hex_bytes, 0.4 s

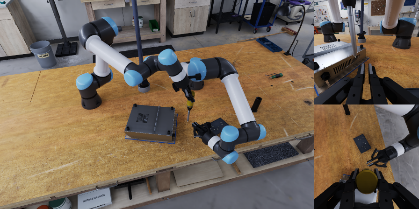R 170 685 784, 48 88 2, 5 -1 -100, 36. L 217 900 759, -49 14 86, 87 1 49, 8. Camera 999, -1 69 73, 100 2 0

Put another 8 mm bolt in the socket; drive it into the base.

80E7B17807FF800801B167C891D7E33355BA91CE4F
